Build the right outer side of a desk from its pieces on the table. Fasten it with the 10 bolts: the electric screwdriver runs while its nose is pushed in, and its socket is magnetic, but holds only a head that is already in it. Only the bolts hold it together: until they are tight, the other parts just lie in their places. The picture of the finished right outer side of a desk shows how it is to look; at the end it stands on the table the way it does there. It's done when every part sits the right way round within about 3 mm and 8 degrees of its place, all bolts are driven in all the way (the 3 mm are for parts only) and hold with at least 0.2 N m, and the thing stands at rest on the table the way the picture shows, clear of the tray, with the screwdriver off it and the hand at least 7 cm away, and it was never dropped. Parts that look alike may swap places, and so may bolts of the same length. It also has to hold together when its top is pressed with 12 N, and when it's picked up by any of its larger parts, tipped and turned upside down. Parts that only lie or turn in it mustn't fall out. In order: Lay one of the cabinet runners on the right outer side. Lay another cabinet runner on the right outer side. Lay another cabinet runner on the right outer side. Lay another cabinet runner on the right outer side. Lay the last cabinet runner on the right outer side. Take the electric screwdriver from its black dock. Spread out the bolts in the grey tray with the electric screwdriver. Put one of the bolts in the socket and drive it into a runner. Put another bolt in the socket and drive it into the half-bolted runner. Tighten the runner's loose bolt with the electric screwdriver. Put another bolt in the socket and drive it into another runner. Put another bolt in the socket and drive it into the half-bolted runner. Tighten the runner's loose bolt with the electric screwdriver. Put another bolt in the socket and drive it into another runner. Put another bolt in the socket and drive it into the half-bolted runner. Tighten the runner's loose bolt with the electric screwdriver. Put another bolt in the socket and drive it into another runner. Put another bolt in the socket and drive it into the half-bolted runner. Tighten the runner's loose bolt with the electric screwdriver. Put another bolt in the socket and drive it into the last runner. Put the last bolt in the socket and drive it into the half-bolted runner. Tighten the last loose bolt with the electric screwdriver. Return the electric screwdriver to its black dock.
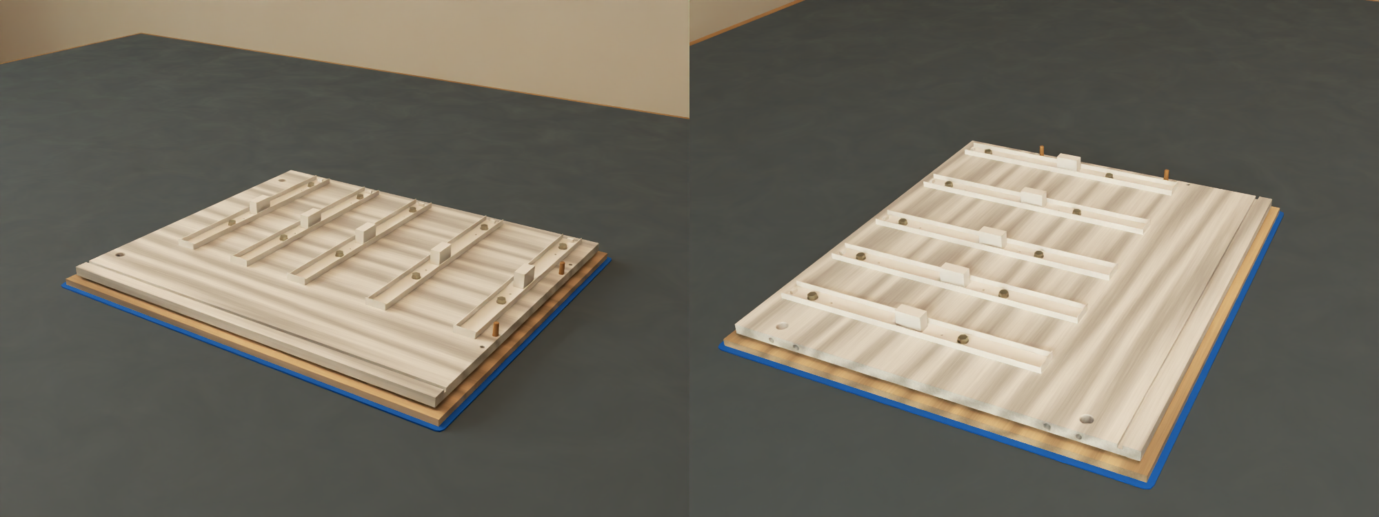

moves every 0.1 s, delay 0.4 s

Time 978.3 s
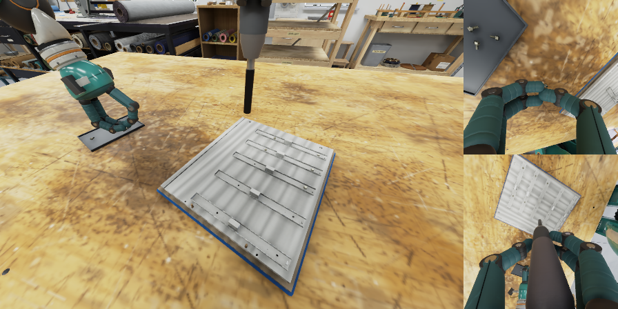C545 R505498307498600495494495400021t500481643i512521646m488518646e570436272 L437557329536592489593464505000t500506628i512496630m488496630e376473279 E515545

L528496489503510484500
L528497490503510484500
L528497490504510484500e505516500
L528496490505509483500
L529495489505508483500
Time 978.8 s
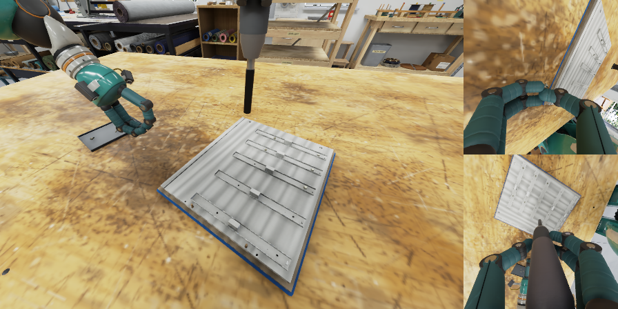C545 R505498307498600495494495400021t500481643i512521646m488518646e570436272 L453554323558579482578439484000t500506628i512496630m488496630e377480278 E515545

L529496488505508483500
L529497489505507483500
L528498489506506483500
L528498489507506483500
L529498489507506483500
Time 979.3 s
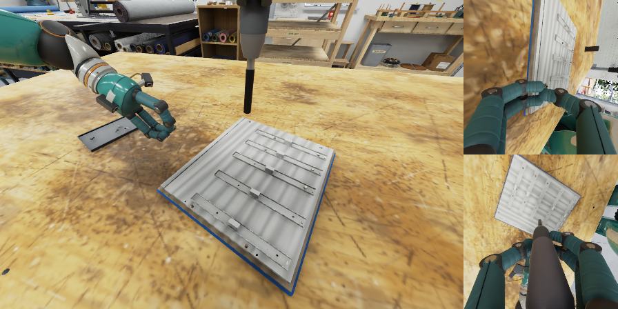C545 R505498307498600495494495400021t500481643i512521646m488518646e570436272 L468551318576560476552421467000t500506628i512496630m488496630e379489277 E515545

L530497490507505483500
L530498490507504483500
L530497489507503482500
L530497489507503483500
L529496490508502484500
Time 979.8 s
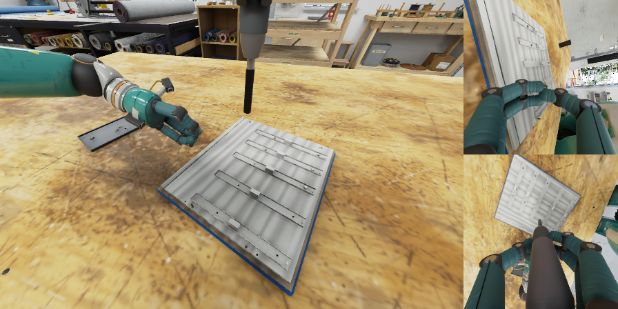C545 R505498307498600495494495400021t500481643i512521646m488518646e570436272 L484550312589537472521415453000t500506628i512496630m488496630e385503275 E515545

L526496492507501485500
L520498493505501489500
L515499495503501494500
L511499496e506502502
L508499497
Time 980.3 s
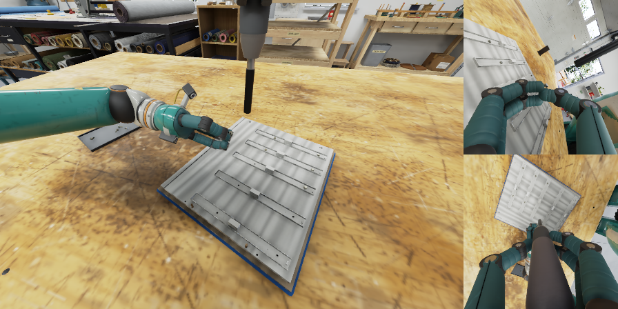C545 R505498307498600495494495400021t500481643i512521646m488518646e570436272 L500547307595513471492420440000t500506628i512496630m488496630e396518271 E515545

L504499499
L502500499
hold
hold
hold
